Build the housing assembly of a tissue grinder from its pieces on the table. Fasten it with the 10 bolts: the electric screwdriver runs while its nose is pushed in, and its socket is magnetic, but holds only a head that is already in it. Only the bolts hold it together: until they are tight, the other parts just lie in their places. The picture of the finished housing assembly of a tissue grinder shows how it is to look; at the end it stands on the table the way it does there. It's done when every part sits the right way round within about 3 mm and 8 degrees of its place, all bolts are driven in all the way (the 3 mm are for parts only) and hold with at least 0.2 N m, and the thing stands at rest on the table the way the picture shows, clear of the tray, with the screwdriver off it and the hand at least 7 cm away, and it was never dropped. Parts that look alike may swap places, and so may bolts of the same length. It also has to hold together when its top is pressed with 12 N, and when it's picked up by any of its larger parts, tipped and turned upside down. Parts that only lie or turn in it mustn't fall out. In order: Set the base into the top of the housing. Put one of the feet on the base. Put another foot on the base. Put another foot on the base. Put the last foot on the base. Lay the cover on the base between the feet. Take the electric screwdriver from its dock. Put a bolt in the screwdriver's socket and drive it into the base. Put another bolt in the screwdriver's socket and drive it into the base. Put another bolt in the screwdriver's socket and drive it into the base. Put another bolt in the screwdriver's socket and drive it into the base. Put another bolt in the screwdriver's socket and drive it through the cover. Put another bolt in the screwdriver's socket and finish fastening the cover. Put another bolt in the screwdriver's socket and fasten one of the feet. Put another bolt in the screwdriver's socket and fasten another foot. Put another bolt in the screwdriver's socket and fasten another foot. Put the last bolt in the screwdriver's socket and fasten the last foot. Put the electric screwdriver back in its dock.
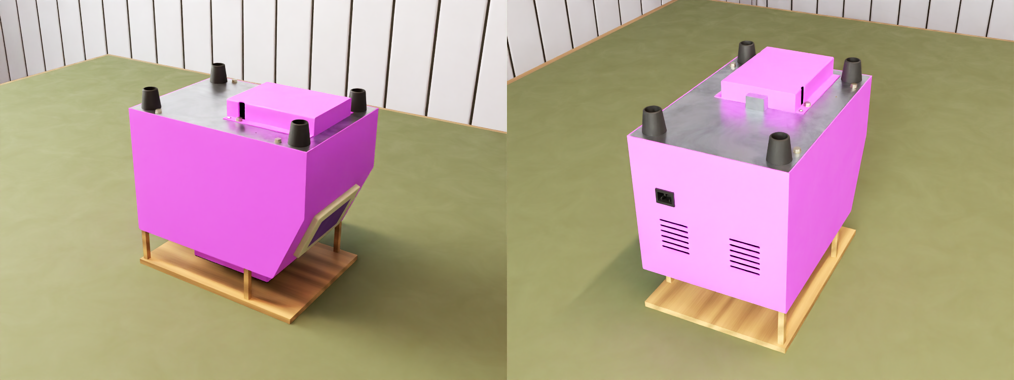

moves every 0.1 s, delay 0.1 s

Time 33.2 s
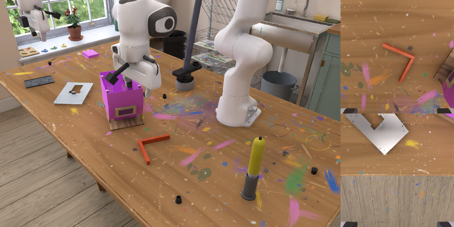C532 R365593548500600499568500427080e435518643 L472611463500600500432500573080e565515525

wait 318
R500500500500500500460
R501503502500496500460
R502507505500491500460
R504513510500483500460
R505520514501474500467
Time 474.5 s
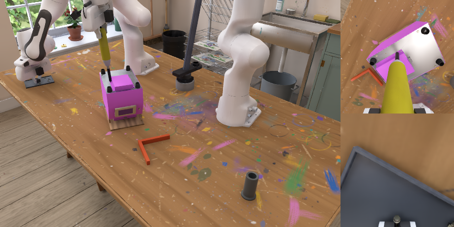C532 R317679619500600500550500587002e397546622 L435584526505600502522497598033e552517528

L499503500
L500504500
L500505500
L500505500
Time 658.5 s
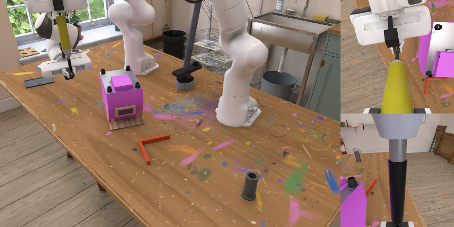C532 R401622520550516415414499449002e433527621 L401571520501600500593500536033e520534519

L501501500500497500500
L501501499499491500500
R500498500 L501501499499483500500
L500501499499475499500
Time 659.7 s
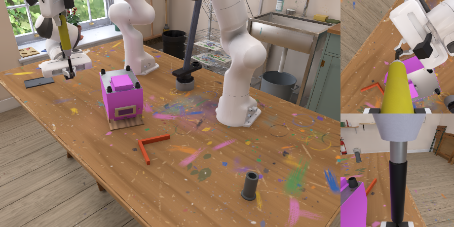C532 R402622520550516415414499449002e433527621 L401571520500600501503499600033e520533521

L500500500500463500500
R500499499 L500501500500463500500
L500500499500463500500
R500499499 L500500499500464499500
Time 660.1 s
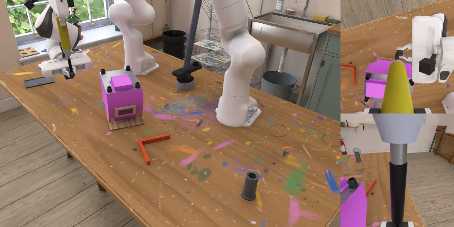C532 R401622520550516415414499449002e433526622 L401571519500600501447499585033e520533522

L500500500500466500500
L500501500501472500500
L500500500501480500500
L500500501500490500500
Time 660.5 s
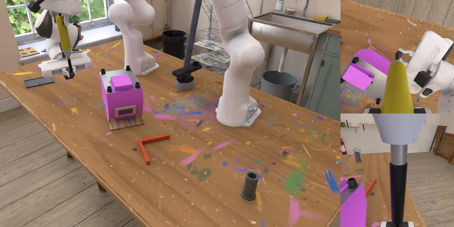C532 R401622520550516415414499449002e433527621 L401571519500600501415500552033e520533523

L500500501500500500500
L500500500501509500500
L500500499501516500500
L500500500501518500500
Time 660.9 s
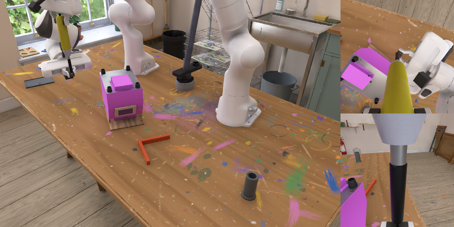C532 R401622520550516415414499449002e433527621 L401571519500600501417500555033e520533523

L500500500501516500500
L500500501500512500500
L500500501500507500500
hold
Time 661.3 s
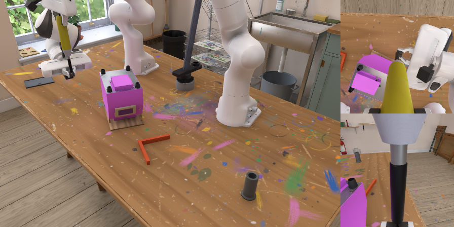C532 R401622520550516415414499449002e433527621 L401571519500600501431500572033e520533523

L500500500501501500500
hold
hold
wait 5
L500500500501503500500
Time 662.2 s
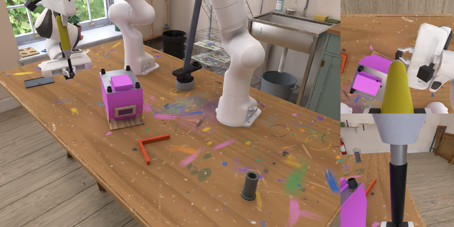C532 R401622520550516415414499449002e433527621 L401571519500600501432500573033e520533523

L500501500501508500500
L500501500501517500500
L500500501500525500500
L500500501500531500500
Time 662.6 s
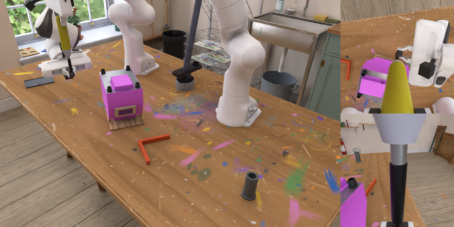C532 R401622520550516415414499449002e433527621 L401571519500600501447499585033e520533523

L500500501500535500500
L500500500501537500500
L500500500501537500500
R501499500 L500499500500537500500
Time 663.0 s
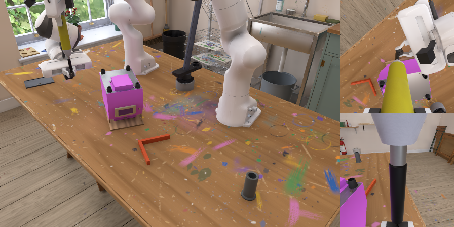C532 R401622520550516415414499449002e433527621 L401571519501600500498500600033e520533522

R501499500 L501499501500538500500
R500499500 L501499500500538500500
L500500500500537500500
L500500499500537500500
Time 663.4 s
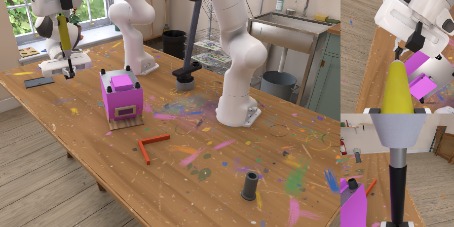C532 R402622520550516415414499449002e434526622 L401571520501600500553500585033e520533521

L500500499500537499500
L500500499500537500500
L500500500500537500500
L500499500499534500500
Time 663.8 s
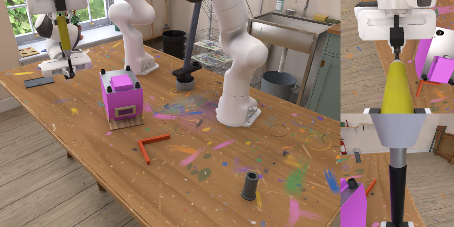C532 R402622520550516415414499449002e434526622 L402571520501600500590499543033e520533519

L500499499499529500500
L500499499500520500500
L500500499500511500500
L500500500499501500500
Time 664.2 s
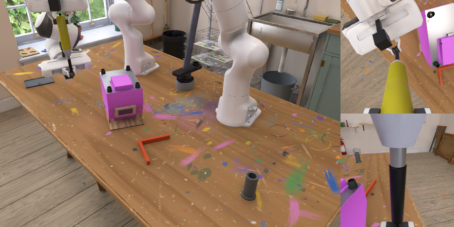C532 R402622520550516415414499449002e434526622 L402571519501600500600499506033e520533518

L500500500499492500500
L500499499499486500500
L500499499499482500500
L500499500499483500500
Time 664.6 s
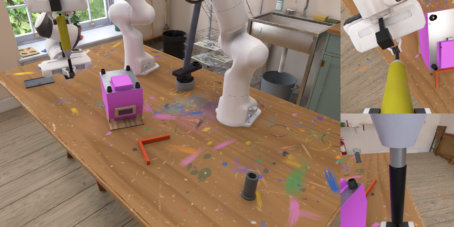C532 R402622519550516415414499449002e434526622 L402571519501600500598499519033e520533519

L500499501499487500500
L500499501499493500500
L499499500499497500500
hold
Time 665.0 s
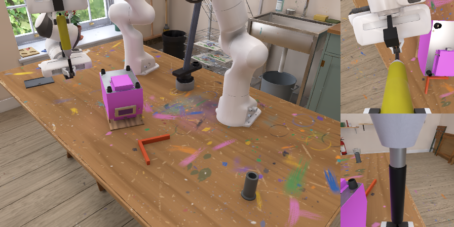C532 R402621520550516415414499449002e434526622 L401571520501600500593499535033e520533519

hold
hold
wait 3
R500500500500500500510
hold
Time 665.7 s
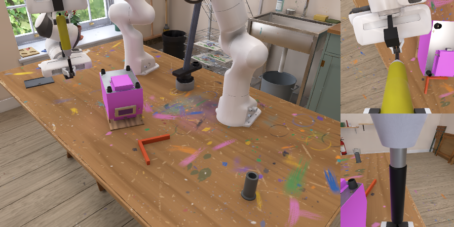C532 R402621520550516415414499449002e434526622 L401571520501600500593499536033e519534519

hold
L501499501500500500500
hold
hold
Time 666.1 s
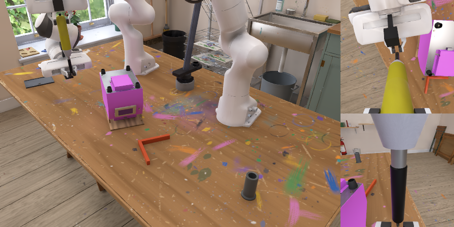C532 R402621520550516415414499449012e434526622 L401571520501600499593499536033e520534519

R500501500
R500504500
R500507500
R500509500
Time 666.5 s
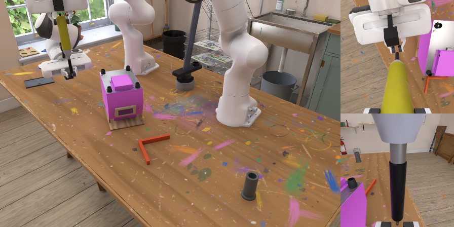C532 R402623520550516415414499449012e433527621 L401571520501600499593499536033e520533519

R499508500
R499506500
hold
hold
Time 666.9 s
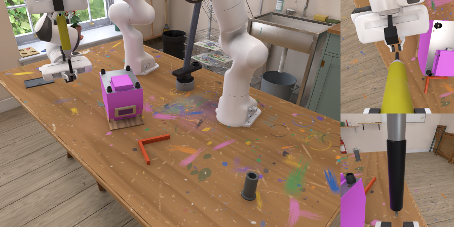C532 R401626520550516415414500449012e433528619 L401571520501600499593499536033e520534519

R500499500
hold
hold
hold
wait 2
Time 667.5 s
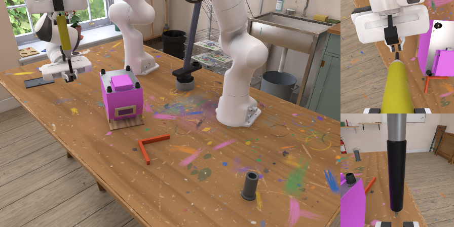C532 R401625519550516415414499449012e433528619 L401571520501600499593499536033e520534519

hold
hold
hold
hold
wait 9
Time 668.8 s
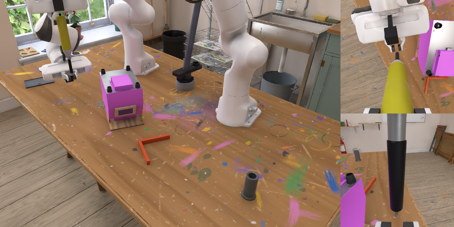C532 R401625519550516415414499449012e433528619 L401571520501600499593499536033e520534519

hold
hold
hold
hold
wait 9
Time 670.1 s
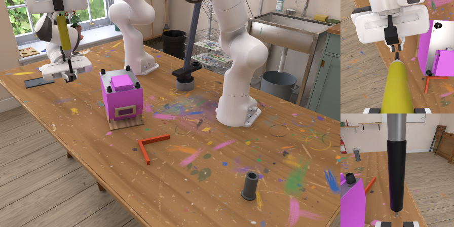C532 R401625519550516415414499449012e433528619 L401571520501600499593499536033e520534519

hold
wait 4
R500500501 L500499500500499500500
R497502506 L500497500500492500500
R492504512500500500510 L500495501500484500500
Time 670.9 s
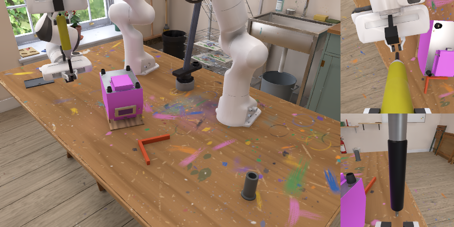C532 R401626520550516415414499449012e433528619 L401571520501600499593499538033e520534519

R487507518500500502500 L504494503500477500500
R485509522499499506500 L509496507500472500500
R482511526498497515500 L516497513500469500500
R477512528497495524500 L523499519500468500500
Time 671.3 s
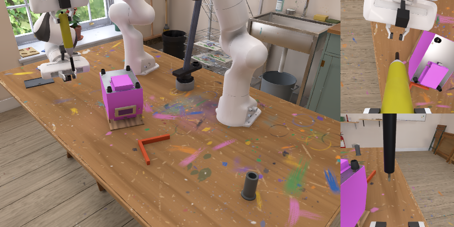C532 R396629528550519415415493448022e431528620 L404570522501600500572499570033e521532520

R472515531496491533500 L531500523499467500500
R469519535495487540500e498499503 L536501525500468500500
R465521537495484542500 L540503529500476500500
R464521536497482542500 L542505532500486500500
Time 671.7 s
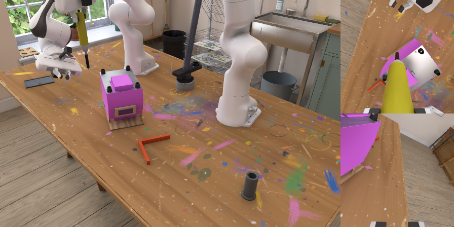C532 R384636543547539421439449439022e429527623 L418571531501600500531500595033e535523525

R462520537498479541500 L543504534500494500500
R463520539498477540500 L543502532500498499500
R464521540499475538500 L542502532
R465521539500472536500e496505493 L540504533
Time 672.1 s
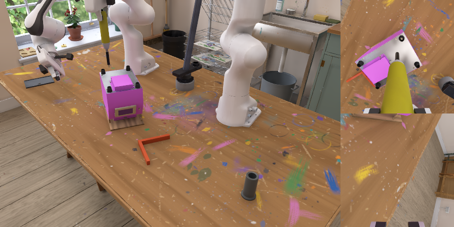C532 R368645559539562433500427432022e427528623 L436573545501600500522500598033e553517531

R466522540501470534500 L536504529
R466523541502468533500 L530504523
R464523541503467531500e492511487 L521504516
R463522539504465529500 L513505509
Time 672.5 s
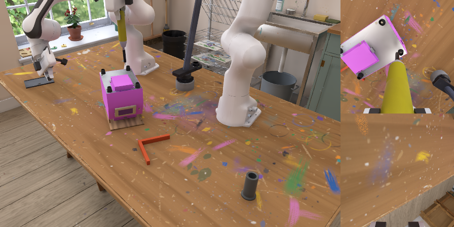C532 R353654577530581450565444448022e424530620 L451576557501600500522500597033e568515536

R464521539506463527500 L505503503
R466521540507462525500 L501500501
R466521540508461522500e489517485
R466521540510461519500
